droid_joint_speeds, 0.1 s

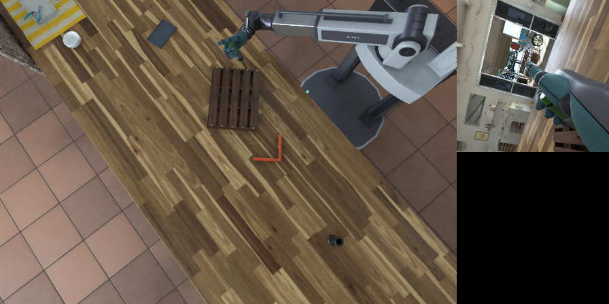R joints 57 71 168 98 -78 2, 587 -420 234, 56 78 28, 83 -50 -26, 0, tips 66 95 79, 21 40 79, 5 36 76, -11 35 75, -28 39 75. Torso joints 663. Base. Camera 1005 122 1434, -11 -17 -98, -79 61 -2

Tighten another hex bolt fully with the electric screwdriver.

[-0.02, 0.00, -0.024, 0.10, -0.05, -0.51, 1.00, 0.000, 0.000, 0.000, 0.000, 0.000, 0.000, 0.000, 0.000, 0.000, 0.000, 0.000, 0.000, 0.000, 0.000, 0.000, 0.000, 0.000, 0.000, 0.00]
